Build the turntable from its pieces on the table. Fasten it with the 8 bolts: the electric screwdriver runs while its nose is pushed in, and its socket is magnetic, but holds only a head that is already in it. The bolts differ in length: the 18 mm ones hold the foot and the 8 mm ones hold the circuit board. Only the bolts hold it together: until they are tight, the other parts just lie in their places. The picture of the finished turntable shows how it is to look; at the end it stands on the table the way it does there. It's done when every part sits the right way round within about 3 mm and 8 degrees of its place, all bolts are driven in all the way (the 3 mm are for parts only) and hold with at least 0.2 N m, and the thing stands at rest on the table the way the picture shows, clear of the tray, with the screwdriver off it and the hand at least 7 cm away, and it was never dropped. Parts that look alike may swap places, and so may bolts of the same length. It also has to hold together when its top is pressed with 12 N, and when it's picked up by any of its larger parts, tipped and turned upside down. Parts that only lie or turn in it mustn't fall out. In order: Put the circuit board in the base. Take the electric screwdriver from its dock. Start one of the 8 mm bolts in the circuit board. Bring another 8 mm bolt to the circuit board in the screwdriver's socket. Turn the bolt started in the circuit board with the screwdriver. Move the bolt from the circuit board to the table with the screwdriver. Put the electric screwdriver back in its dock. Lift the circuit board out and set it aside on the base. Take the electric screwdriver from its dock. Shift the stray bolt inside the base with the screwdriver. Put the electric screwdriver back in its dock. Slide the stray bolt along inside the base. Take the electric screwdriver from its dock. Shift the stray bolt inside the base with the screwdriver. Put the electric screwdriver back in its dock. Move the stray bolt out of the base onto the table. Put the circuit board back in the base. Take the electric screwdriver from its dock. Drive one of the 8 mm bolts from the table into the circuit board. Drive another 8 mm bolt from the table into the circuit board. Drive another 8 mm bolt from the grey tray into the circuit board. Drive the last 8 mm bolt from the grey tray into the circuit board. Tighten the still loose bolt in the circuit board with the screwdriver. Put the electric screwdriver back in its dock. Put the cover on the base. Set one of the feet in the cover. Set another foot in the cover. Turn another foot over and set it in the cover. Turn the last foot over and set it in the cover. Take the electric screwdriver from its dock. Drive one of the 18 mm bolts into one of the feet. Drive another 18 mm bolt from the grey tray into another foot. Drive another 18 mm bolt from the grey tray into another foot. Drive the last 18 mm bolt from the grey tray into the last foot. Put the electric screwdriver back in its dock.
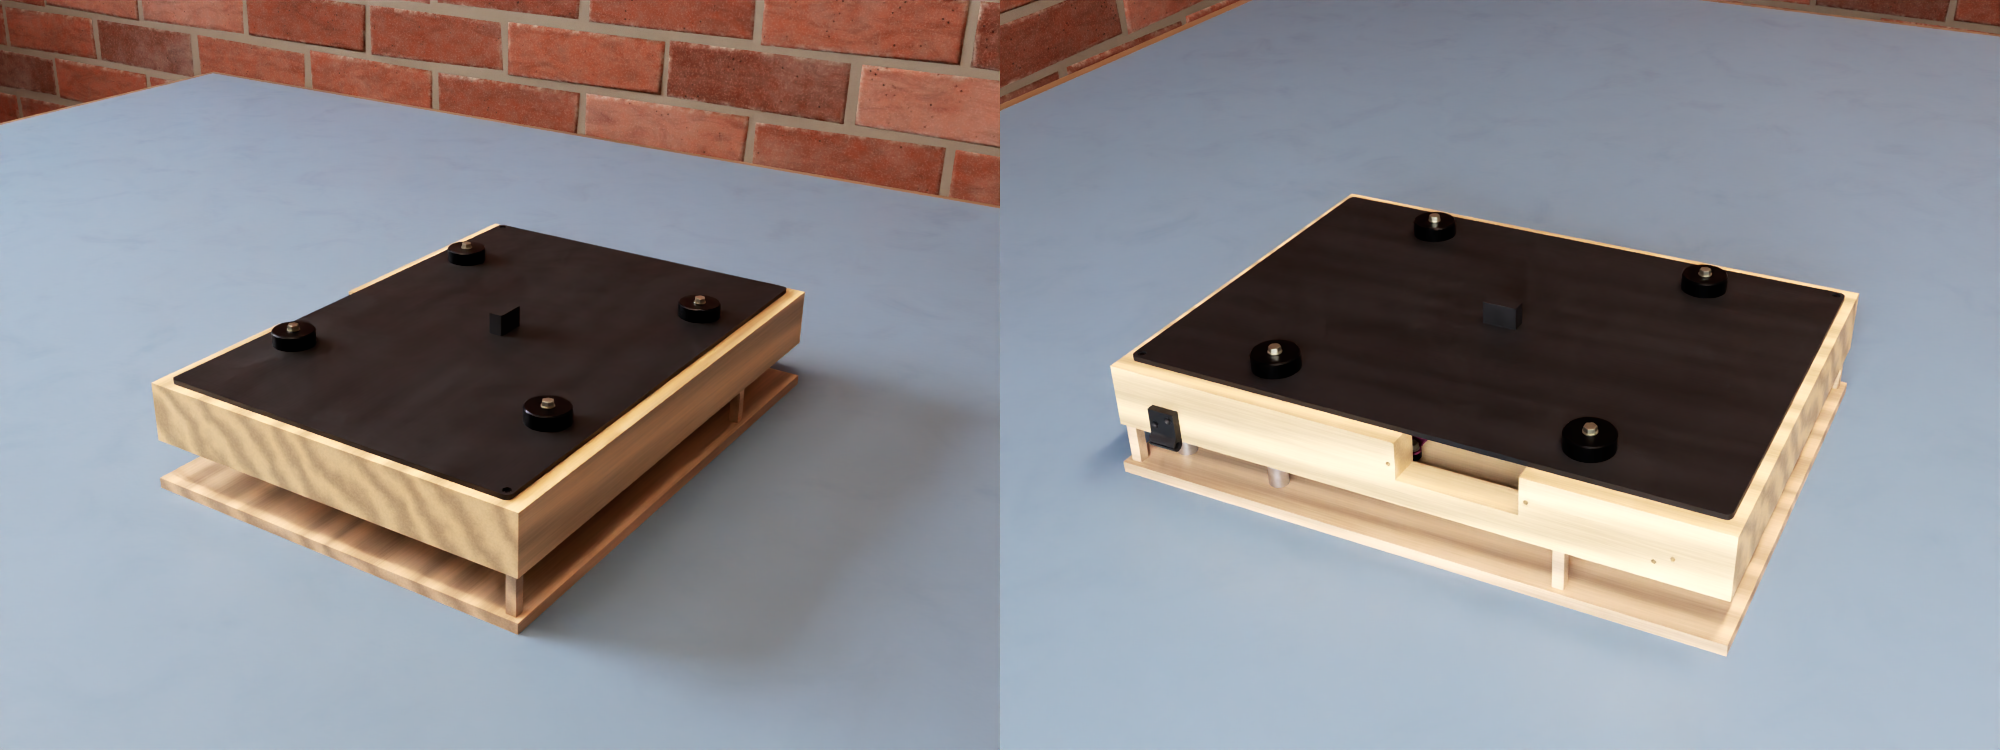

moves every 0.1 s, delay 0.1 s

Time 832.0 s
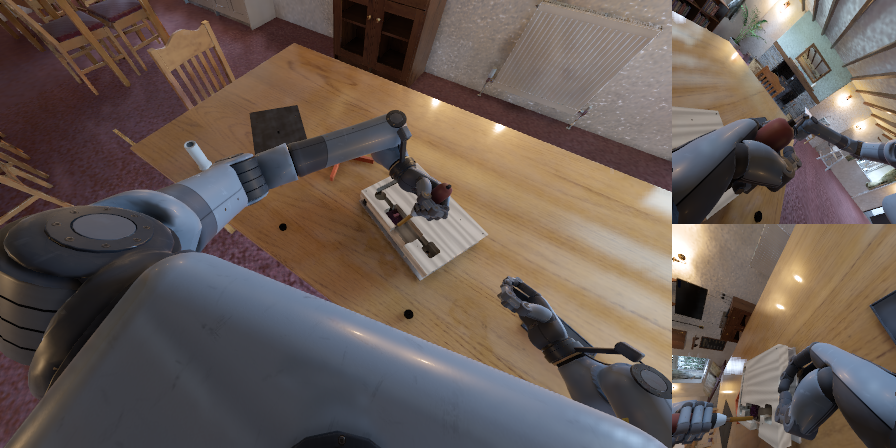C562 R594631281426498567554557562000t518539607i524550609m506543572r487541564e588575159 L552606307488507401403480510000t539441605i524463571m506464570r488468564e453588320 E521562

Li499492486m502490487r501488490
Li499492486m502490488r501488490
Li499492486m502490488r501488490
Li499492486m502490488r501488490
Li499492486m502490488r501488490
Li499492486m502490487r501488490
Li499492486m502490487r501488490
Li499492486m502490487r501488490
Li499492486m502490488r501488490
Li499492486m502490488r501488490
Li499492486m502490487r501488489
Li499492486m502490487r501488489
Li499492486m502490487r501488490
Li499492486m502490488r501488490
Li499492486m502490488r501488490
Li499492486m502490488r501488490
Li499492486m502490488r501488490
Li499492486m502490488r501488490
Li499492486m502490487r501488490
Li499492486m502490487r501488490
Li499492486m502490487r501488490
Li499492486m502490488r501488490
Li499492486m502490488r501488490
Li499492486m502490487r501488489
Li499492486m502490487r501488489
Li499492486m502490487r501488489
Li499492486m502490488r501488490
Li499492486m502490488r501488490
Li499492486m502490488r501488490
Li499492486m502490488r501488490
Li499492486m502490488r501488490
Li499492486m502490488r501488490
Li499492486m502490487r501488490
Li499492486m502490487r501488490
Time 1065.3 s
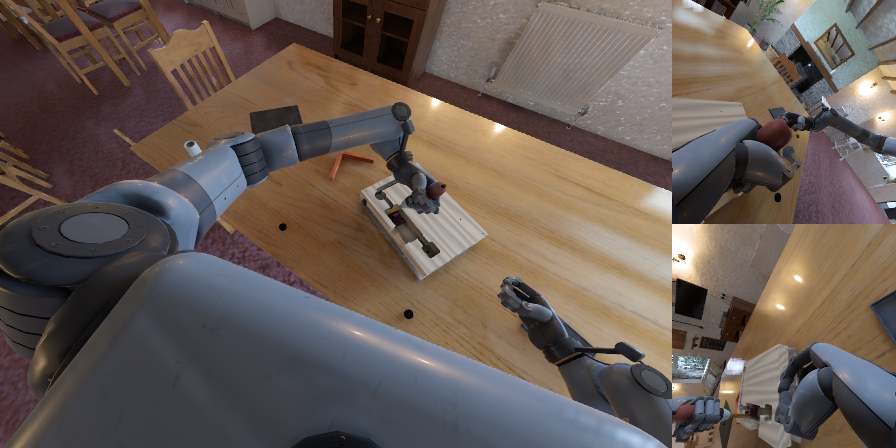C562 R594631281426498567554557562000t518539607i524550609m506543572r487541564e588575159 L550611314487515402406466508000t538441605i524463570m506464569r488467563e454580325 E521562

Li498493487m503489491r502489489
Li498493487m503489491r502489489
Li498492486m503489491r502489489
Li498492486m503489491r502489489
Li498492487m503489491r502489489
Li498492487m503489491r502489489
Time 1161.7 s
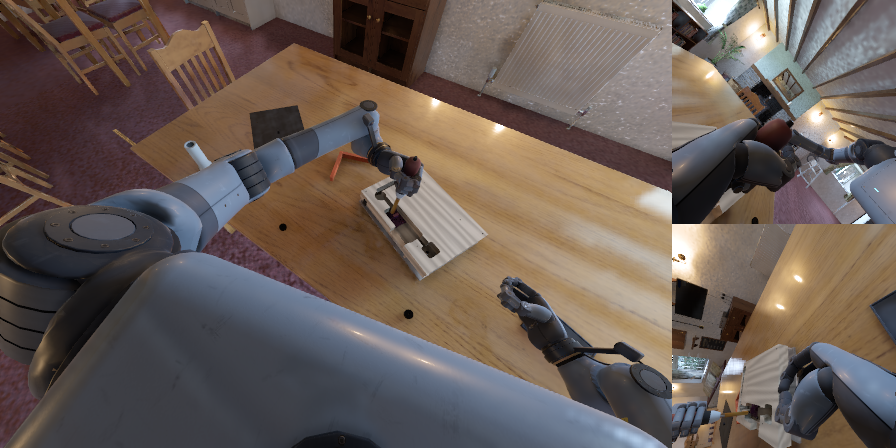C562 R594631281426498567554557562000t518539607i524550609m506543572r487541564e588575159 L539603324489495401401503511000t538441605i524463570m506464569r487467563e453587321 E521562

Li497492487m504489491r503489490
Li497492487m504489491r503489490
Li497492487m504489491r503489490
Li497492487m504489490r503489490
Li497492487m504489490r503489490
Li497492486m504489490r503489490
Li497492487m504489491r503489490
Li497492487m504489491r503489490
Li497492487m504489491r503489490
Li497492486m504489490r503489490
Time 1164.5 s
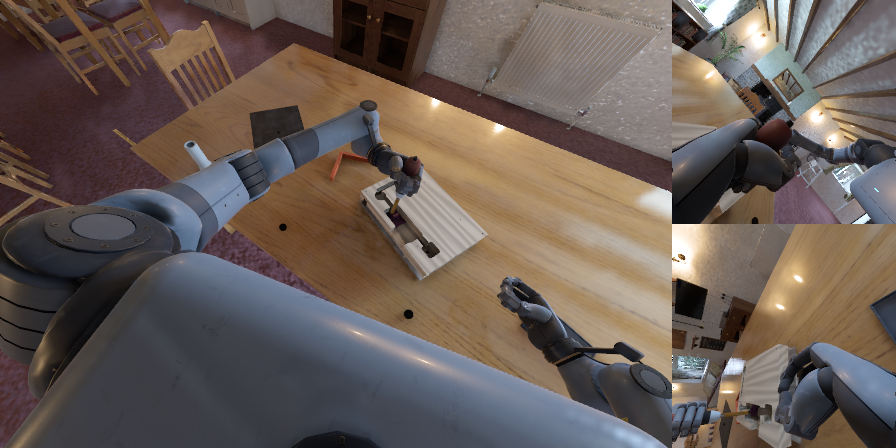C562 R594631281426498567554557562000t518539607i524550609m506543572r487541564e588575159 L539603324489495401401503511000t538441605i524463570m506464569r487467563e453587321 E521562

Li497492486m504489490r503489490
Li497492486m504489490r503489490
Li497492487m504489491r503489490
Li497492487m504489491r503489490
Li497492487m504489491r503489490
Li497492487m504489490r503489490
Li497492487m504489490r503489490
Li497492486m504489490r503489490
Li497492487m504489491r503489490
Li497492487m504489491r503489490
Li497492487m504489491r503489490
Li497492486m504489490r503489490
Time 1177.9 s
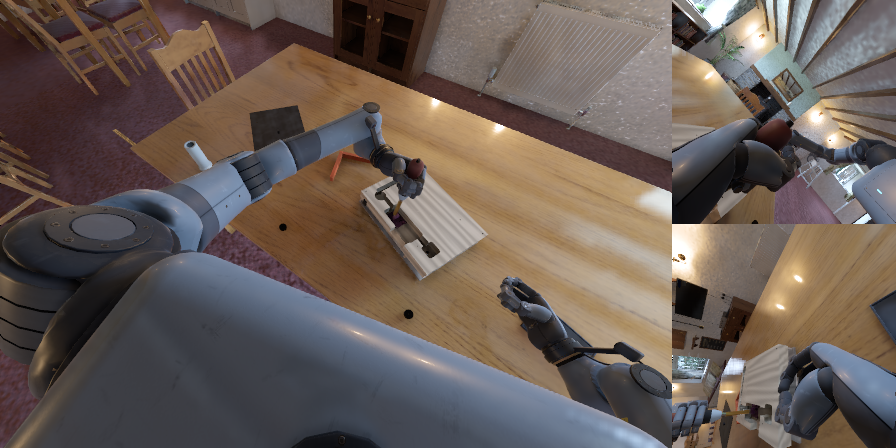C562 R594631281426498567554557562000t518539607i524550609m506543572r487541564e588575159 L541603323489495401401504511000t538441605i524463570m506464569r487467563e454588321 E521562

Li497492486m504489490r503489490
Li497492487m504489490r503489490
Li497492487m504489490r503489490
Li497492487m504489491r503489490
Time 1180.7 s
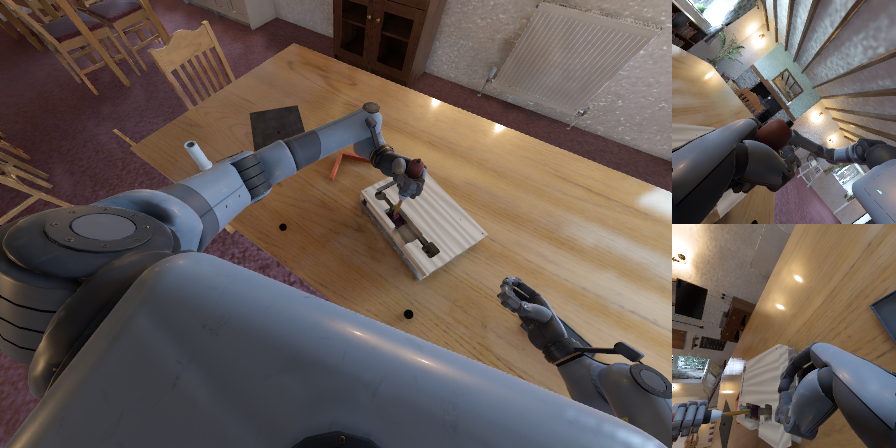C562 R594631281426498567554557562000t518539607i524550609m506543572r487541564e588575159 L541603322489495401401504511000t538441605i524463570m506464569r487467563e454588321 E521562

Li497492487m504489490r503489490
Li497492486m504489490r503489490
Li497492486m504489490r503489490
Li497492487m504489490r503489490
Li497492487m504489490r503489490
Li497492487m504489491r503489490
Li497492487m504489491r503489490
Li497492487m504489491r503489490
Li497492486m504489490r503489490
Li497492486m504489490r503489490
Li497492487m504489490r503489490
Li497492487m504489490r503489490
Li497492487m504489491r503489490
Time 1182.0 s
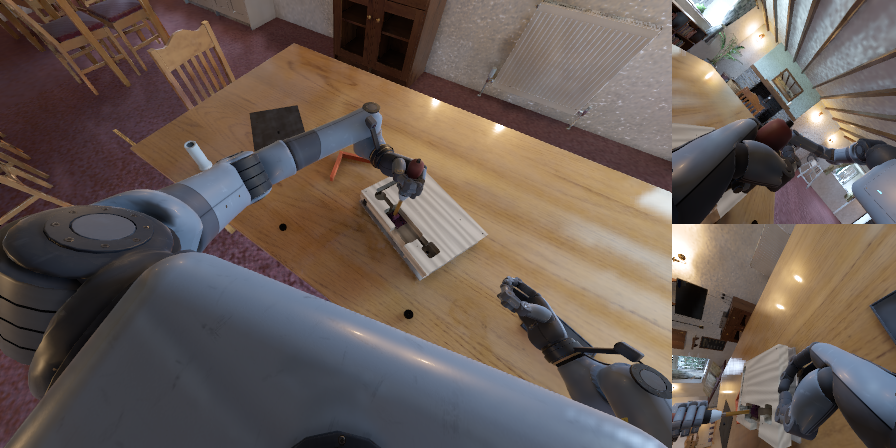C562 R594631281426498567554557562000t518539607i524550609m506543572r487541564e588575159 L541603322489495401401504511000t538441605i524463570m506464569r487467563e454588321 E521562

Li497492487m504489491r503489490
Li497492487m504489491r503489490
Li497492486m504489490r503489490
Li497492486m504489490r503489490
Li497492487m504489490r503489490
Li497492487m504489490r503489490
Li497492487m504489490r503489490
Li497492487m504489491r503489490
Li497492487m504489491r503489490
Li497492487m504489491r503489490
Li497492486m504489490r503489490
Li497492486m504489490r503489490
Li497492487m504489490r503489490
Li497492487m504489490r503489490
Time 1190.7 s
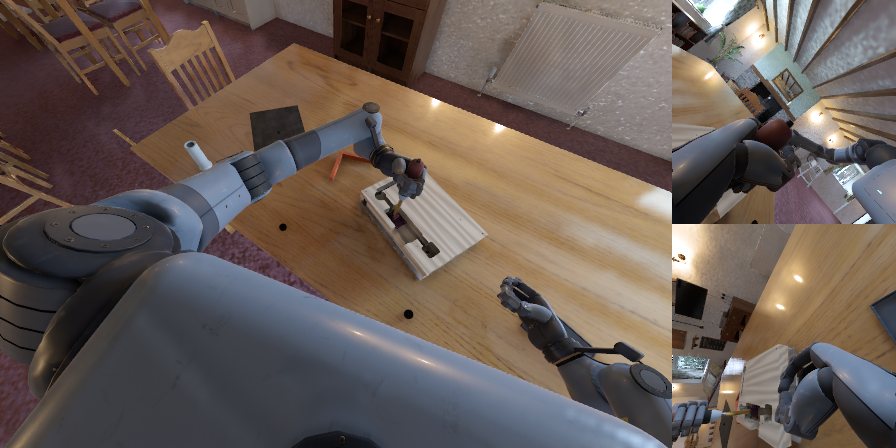C562 R594631281426498567554557562000t518539607i524550609m506543572r487541564e588575159 L541603322489495401401504511000t538441605i524463570m506464569r487467563e454588321 E521562

Li497492487m504489490r503489490
Li497492487m504489491r503489490
Li497492487m504489491r503489490
Li497492487m504489491r503489490
Li497492486m504489490r503489490
Li497492486m504489490r503489490
Li497492487m504489490r503489490
Li497492487m504489490r503489490
Li497492487m504489490r503489490
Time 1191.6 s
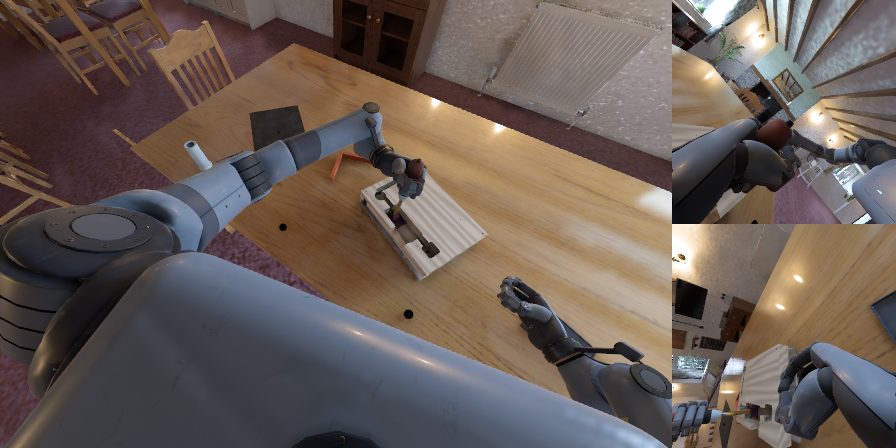C562 R594631281426498567554557562000t518539607i524550609m506543572r487541564e588575159 L541603322489495401401504511000t538441605i524463570m506464569r487467563e454588321 E521562

Li497492487m504489490r503489490
Li497492487m504489491r503489490
Li497492487m504489491r503489490
Li497492487m504489491r503489490
Li497492486m504489490r503489490
Li497492486m504489490r503489490
Li497492487m504489490r503489490
Li497492487m504489490r503489490
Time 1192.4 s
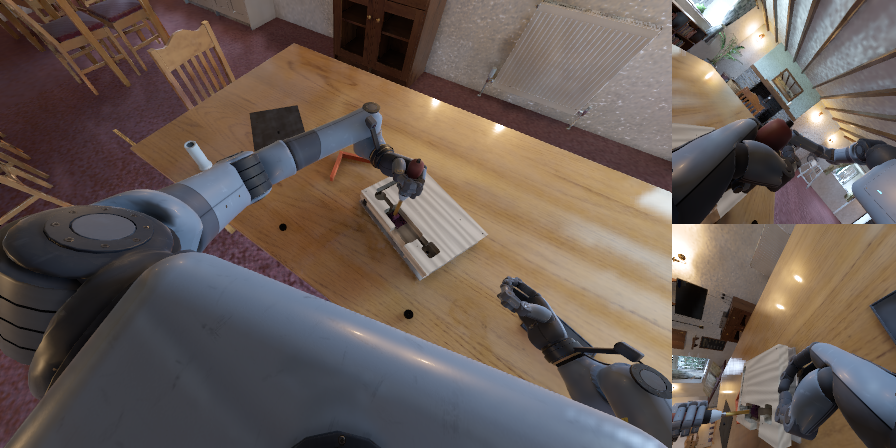C562 R594631281426498567554557562000t518539607i524550609m506543572r487541564e588575159 L541603322489495401401504511000t538441605i524463570m506464569r487467563e454588321 E521562

Li497492487m504489490r503489490
Li497492487m504489490r503489490
Li497492487m504489491r503489490
Li497492487m504489491r503489490
Li497492486m504489491r503489490
Li497492486m504489490r503489490
Li497492487m504489490r503489490
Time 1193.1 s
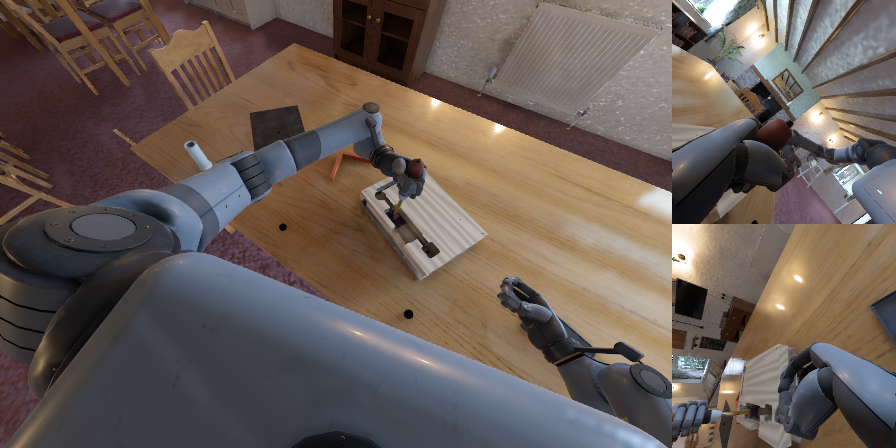C562 R594631281426498567554557562000t518539607i524550609m506543572r487541564e588575159 L541603322489495401401504511000t538441605i524463570m506464569r487467563e454588321 E521562

Li497492487m504489490r503489490
Li497492487m504489490r503489490
Li497492487m504489490r503489490
Li497492487m504489490r503489490
Li497492487m504489491r503489490
Li497492487m504489491r503489490
Li497492486m504489491r503489490
Li497492486m504489490r503489490
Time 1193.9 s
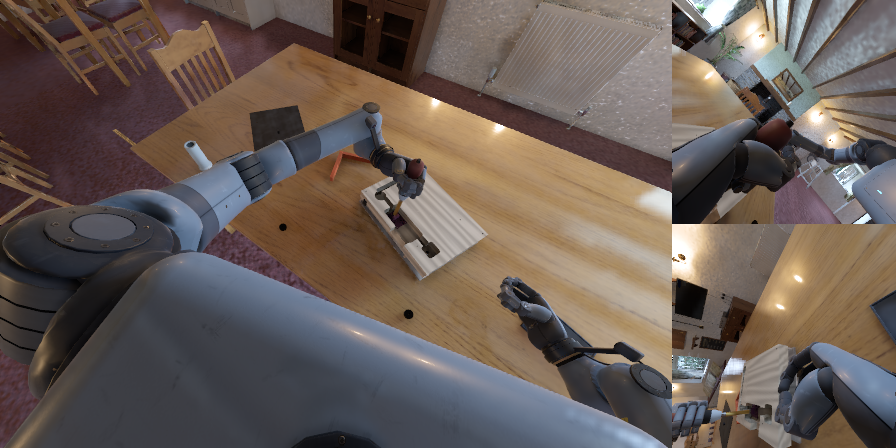C562 R594631281426498567554557562000t518539607i524550609m506543572r487541564e588575159 L541603322489495401401504511000t538441605i524463570m506464569r487467563e454588321 E521562

Li497492487m504489490r503489490
Li497492487m504489490r503489490
Li497492487m504489490r503489490
Li497492487m504489490r503489490
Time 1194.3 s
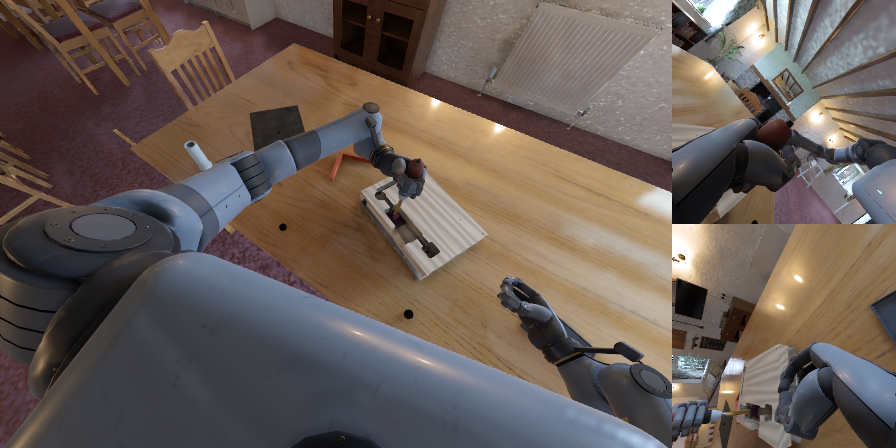C562 R594631281426498567554557562000t518539607i524550609m506543572r487541564e588575159 L541603322489495401401504511000t538441605i524463570m506464569r487467563e454588321 E521562

Li497492487m504489490r503489490
Li497492487m504489491r503489490
Li497492486m504489491r503489490
Li497492486m504489491r503489490
Li497492487m504489490r503489490
Li497492487m504489490r503489490
Li497492487m504489490r503489490
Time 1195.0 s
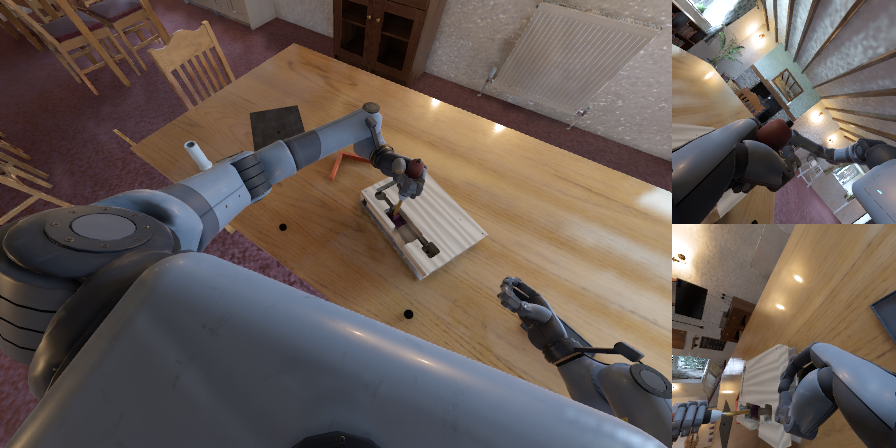C562 R594631281426498567554557562000t518539607i524550609m506543572r487541564e588575159 L541603322489495401401504511000t538441605i524463570m506464569r487467563e454588321 E521562

Li497492487m504489490r503489490
Li497492487m504489490r503489490
Li497492486m504489490r503489490
Li497492486m504489491r503489490
Li497492487m504489491r503489490
Li497492487m504489491r503489490
Li497492487m504489490r503489490
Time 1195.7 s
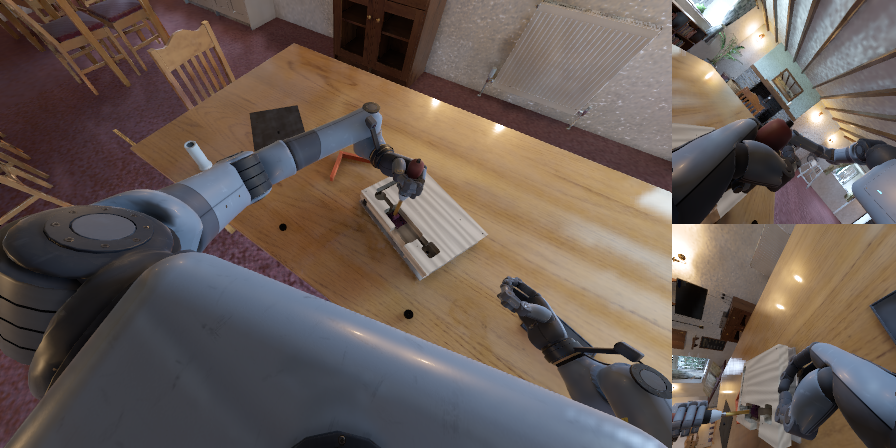C562 R594631281426498567554557562000t518539607i524550609m506543572r487541564e588575159 L541603322489495401401504511000t538441605i524463570m506464569r487467563e454588321 E521562

Li497492486m504489490r503489490
Li497492486m504489490r503489490
Li497492487m504489490r503489490
Li497492487m504489490r503489490
Li497492487m504489491r503489490
Li497492487m504489491r503489490
Li497492487m504489491r503489490
Li497492486m504489490r503489490
Li497492486m504489490r503489490
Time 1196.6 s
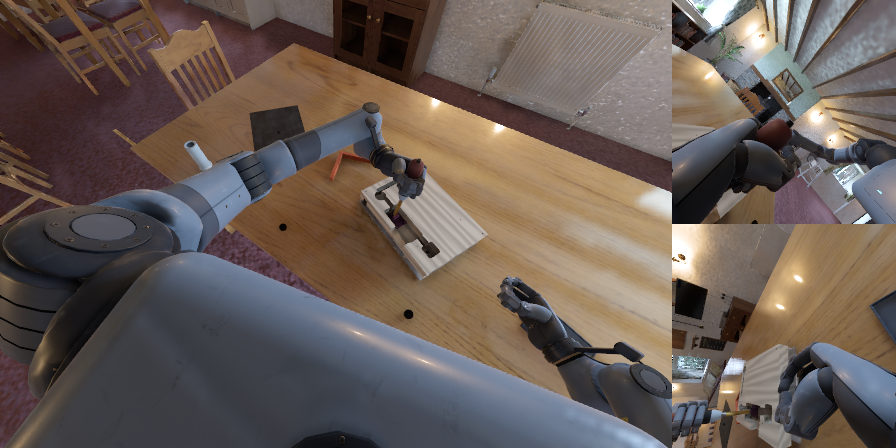C562 R594631281426498567554557562000t518539607i524550609m506543572r487541564e588575159 L541603322489495401401504511000t538441605i524463570m506464569r487467563e454588321 E521562

Li497492487m504489490r503489490
Li497492487m504489490r503489490
Li497492487m504489490r503489490
Li497492487m504489490r503489490
Li497492487m504489491r503489490
Li497492487m504489491r503489490
Li497492487m504489491r503489490
Li497492486m504489490r503489490
Li497492486m504489490r503489490
Li497492487m504489490r503489490
Li497492487m504489490r503489490
Li497492487m504489490r503489490
Li497492487m504489490r503489490
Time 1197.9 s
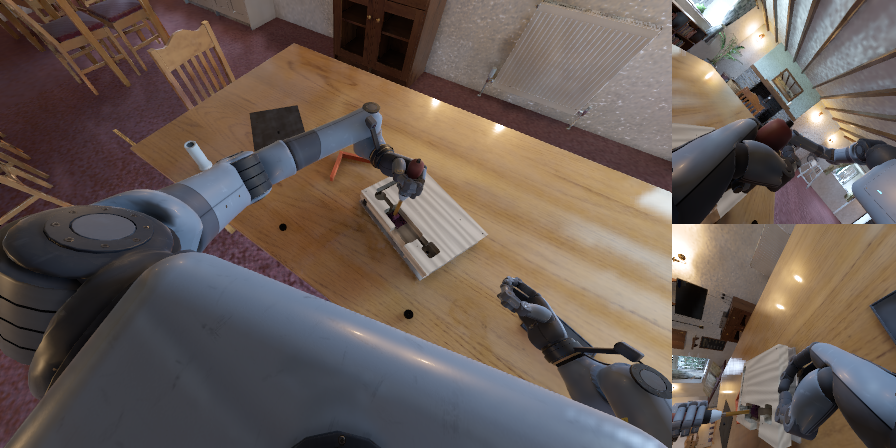C562 R594631281426498567554557562000t518539607i524550609m506543572r487541564e588575159 L541603322489495401401504511000t538441605i524463570m506464569r487467563e454588321 E521562

Li497492487m504489491r503489490
Li497492487m504489491r503489490
Li497492487m504489491r503489490
Li497492486m504489490r503489490
Li497492486m504489490r503489490
Li497492487m504489490r503489490
Li497492487m504489490r503489490
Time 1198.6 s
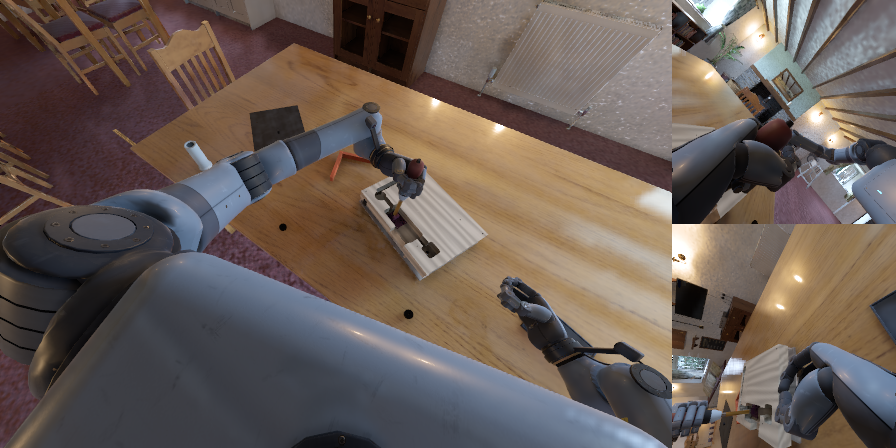C562 R594631281426498567554557562000t518539607i524550609m506543572r487541564e588575159 L541603322489495401401504511000t538441605i524463570m506464569r487467563e454588321 E521562

Li497492487m504489490r503489490
Li497492487m504489490r503489490
Li497492487m504489490r503489490
Li497492487m504489491r503489490
Li497492487m504489491r503489490
Li497492487m504489491r503489490
Li497492486m504489490r503489490
Li497492486m504489490r503489490
Li497492487m504489490r503489490
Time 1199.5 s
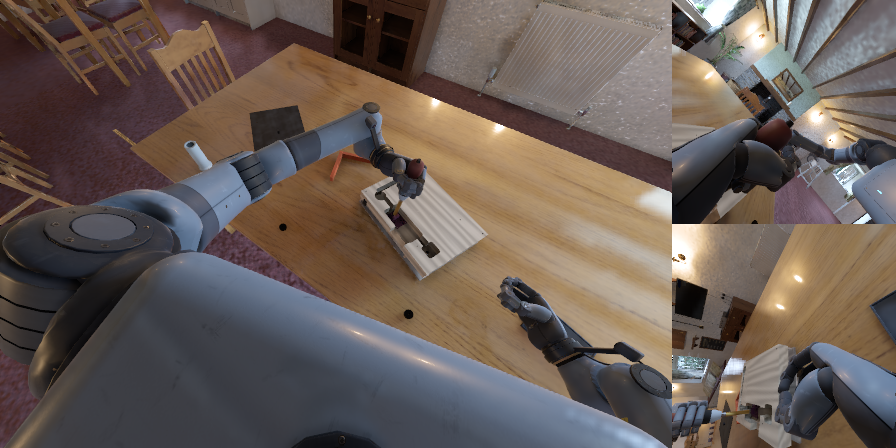C562 R594631281426498567554557562000t518539607i524550609m506543572r487541564e588575159 L541603322489495401401504511000t538441605i524463570m506464569r487467563e454588321 E521562

Li497492487m504489490r503489490
Li497492487m504489490r503489490
Li497492487m504489490r503489490
Li497492487m504489491r503489490
Li497492487m504489491r503489490
Li497492487m504489490r503489490
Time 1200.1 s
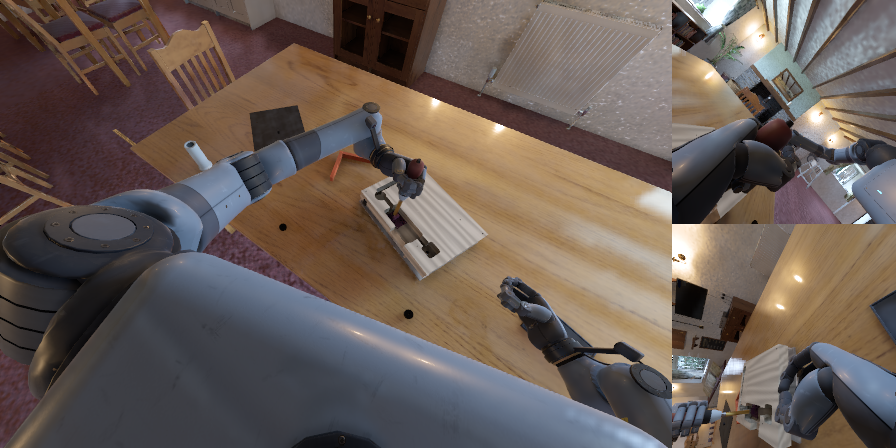C562 R594631281426498567554557562000t518539607i524550609m506543572r487541564e588575159 L541603322489495401401504511000t538441605i524463570m506464569r487467563e454588321 E521562

Li497492486m504489490r503489490
Li497492486m504489490r503489490
Li497492487m504489490r503489490
Li497492487m504489490r503489490
Li497492487m504489491r503489490
Li497492487m504489491r503489490
Li497492487m504489491r503489490
Li497492486m504489490r503489490
Li497492486m504489490r503489490
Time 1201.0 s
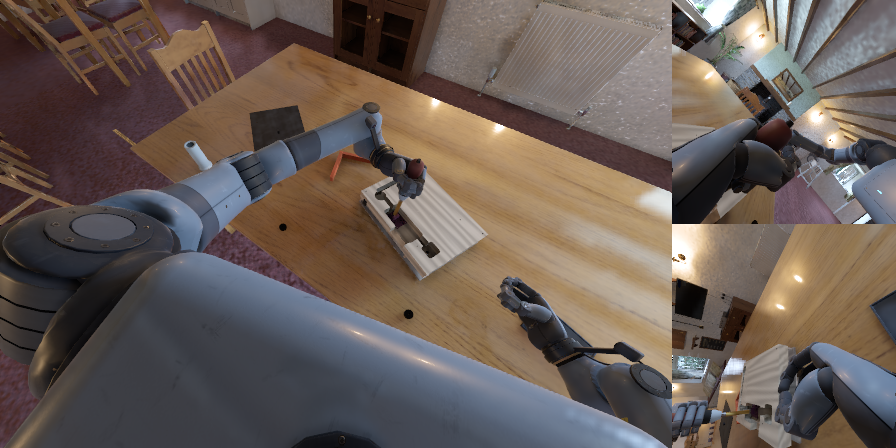C562 R594631281426498567554557562000t518539607i524550609m506543572r487541564e588575159 L541603322489495401401504511000t538441605i524463570m506464569r487467563e454588321 E521562

Li497492487m504489490r503489490
R503500498 L499499500i497492487m504489490r503489490
R508499494 L499498500i497492487m504489490r503489490
R516498489 L499494500i497492487m504489490r503489490
R525497483 L499488501i497492487m504489491r503489490
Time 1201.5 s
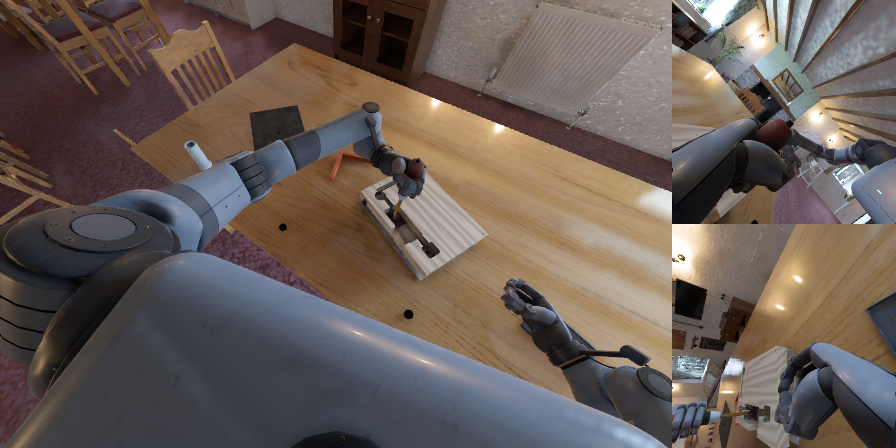C562 R598631278426498567554557562000t518539607i524550609m506543572r487541564e587575158 L541602323489495401401504511000t538441605i524463570m506464569r487467563e453588321 E521562

R532496479 L501483500i497492487m504489491r503489490e494494505
R537494476 L503480497i497492487m504489490r503489490
R538493475500500500500e502497499 L506483490503499499500i497492486m504489490r503489490e494504498
R539493475 L511488483505498499500i497492486m504489490r503489490
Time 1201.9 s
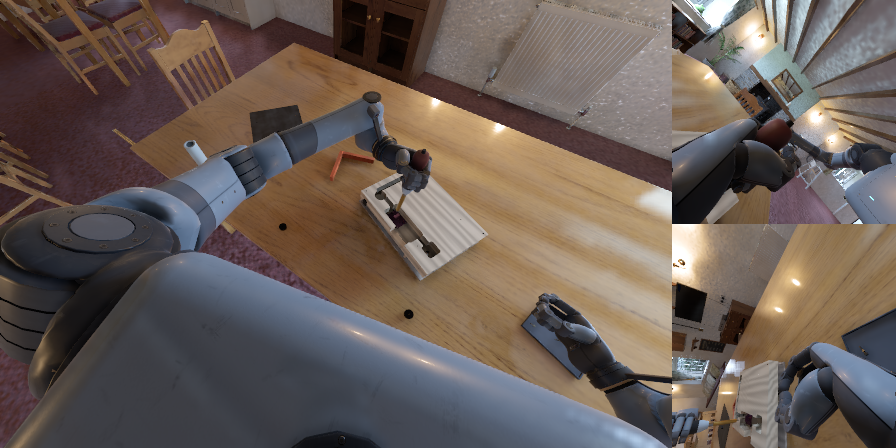C562 R613628268426499567555557562000t518539607i524550609m506543572r487541564e586575157 L542594321489497401401504511000t538441605i524463570m506464569r487467563e451587321 E521562

R537493477e498509503 L516497473506498499500i497492487m504489490r503489490
R533494479 L520504464507498498500i497492487m504489490r503489490
R525496483 L522508459508497497500i497492487m504489491r503489490
R517498489 L522508458509497497500i497492487m504489491r503489490
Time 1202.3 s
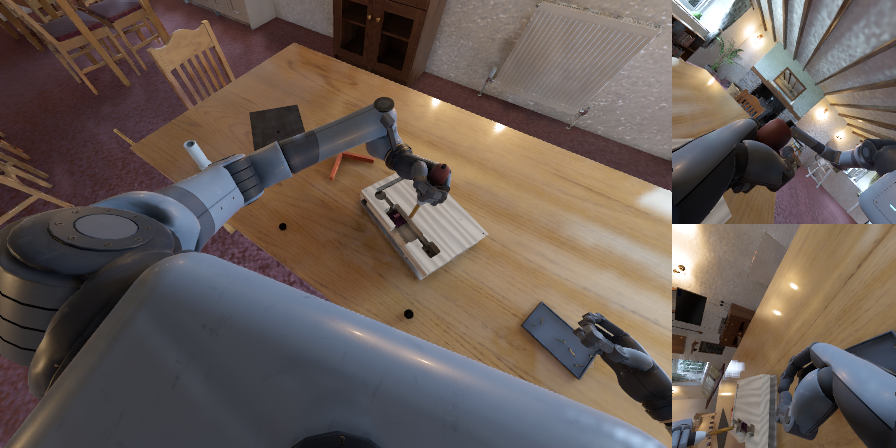C562 R628626259426499567554557562000t518539607i524550609m506543572r487541564e586577159 L551596306492507401401506508000t538441605i524463570m506464569r487467563e450590319 E521562

R509498494 L522507458509497498500i497492487m504489491r503489490
L522505458508497498500i497492486m504489490r503489490
L523505459509497498500i497492486m504489490r503489490
L524507459509496498500i497492487m504489490r503489490e509501498
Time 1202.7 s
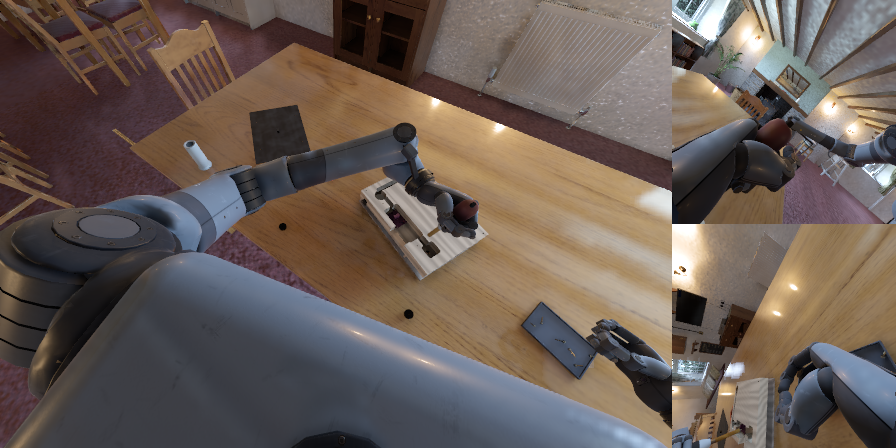C562 R630625257426499567554557562000t518539607i524550609m506543572r487541564e587577159 L561599288496519402400508505000t538441605i524463570m506464569r487467563e452593316 E521562

L525507458509496498500i497492487m504489490r503489490
L525508458509497498500i497492487m504489490r503489490
R500500500 L524508459509497498500i497492487m504489490r503489490
L523508459509497499500i497492487m504489491r503489490
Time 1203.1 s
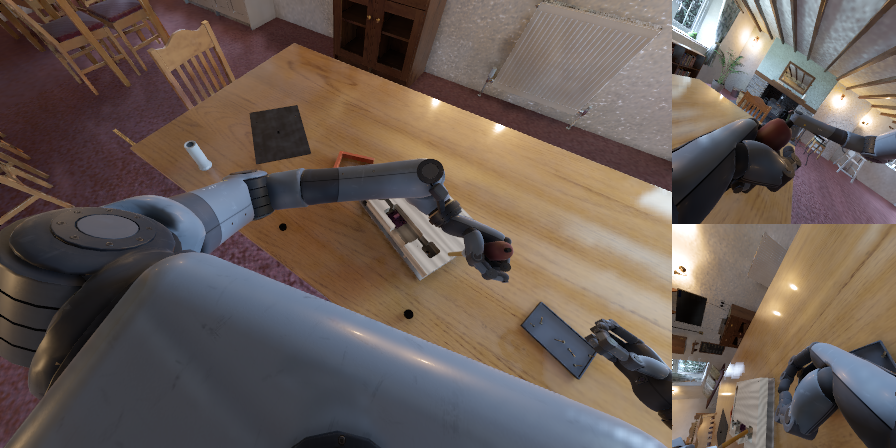C562 R630626257426499567554557562000t518539607i524550609m506543572r487541564e587577159 L572603270501531405401510502000t538441605i524463570m506464569r487467563e458594315 E521562

L522507460510496499500i497492487m504489491r503489490e518494503
L522506460510496498500i497492487m504489491r503489490
L522507459509497498500i497492486m504489490r503489490e525490502
L523508457509497499500i497492486m504489490r503489490e530485502
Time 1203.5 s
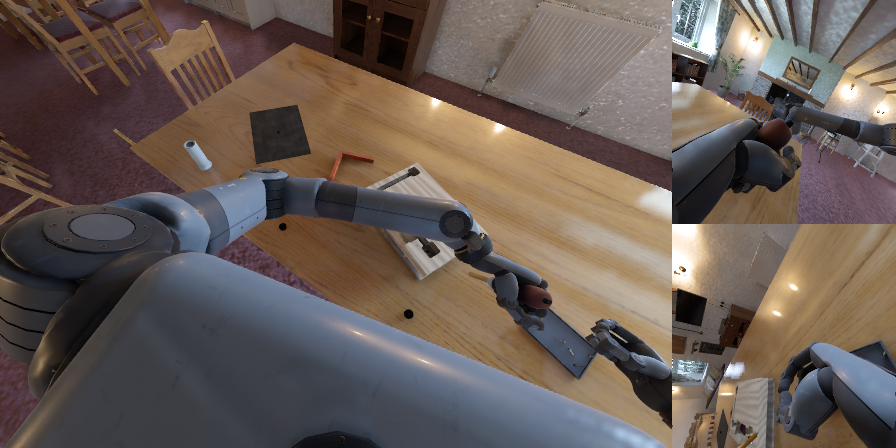C562 R630625257426499567554557562000t518539607i524550609m506543572r487541564e587577159 L582607252505543410401512500000t538441605i524463570m506464569r487467563e468591315 E521562

L522509461509496499500i497492487m504489490r503489490e531483501
L519510464508496499500i497492487m504489490r503489490
L514513472507497499500i497492487m504489491r503489490
L509517482505498499500i497492487m504489491r503489490
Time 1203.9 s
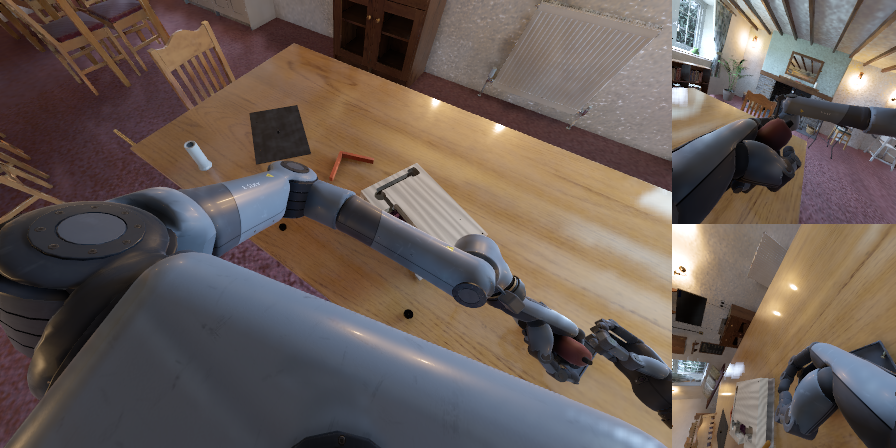C562 R630626257426498567554557562000t518539607i524550609m506543572r487541564e587577159 L590612236509552415401513498000t538441605i524463570m506464569r487467563e480588313 E521562

L505522492503499499500i497492486m504489491r503489490
L503524499i497492486m504489490r503489490
L501525501i497492487m504489490r503489490
L501522501i497492487m504489490r503489490
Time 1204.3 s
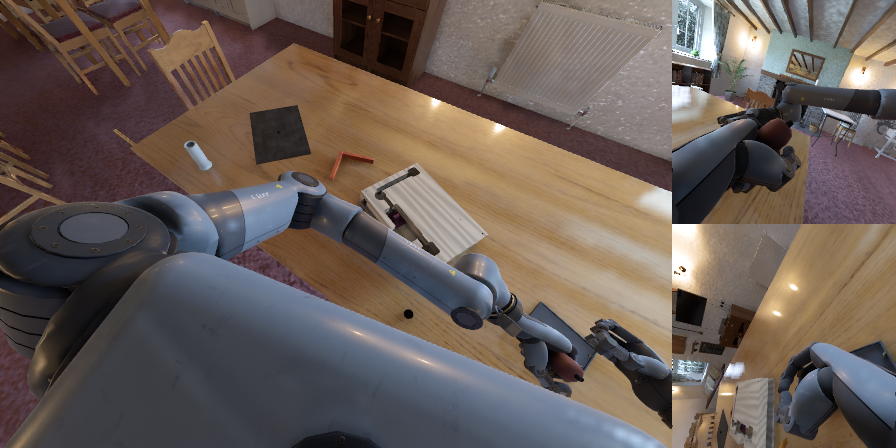C562 R630626257426499567554557562000t518539607i524550609m506543572r487541564e587577159 L592622234510553416401514497000t538441605i524463570m506464569r487467563e482591309 E521562

L500517501i497492487m504489491r503489490
L500512502i497492486m504489491r503489490
L499506501i497492486m504489491r503489490
L499502501i497492487m504489490r503489490
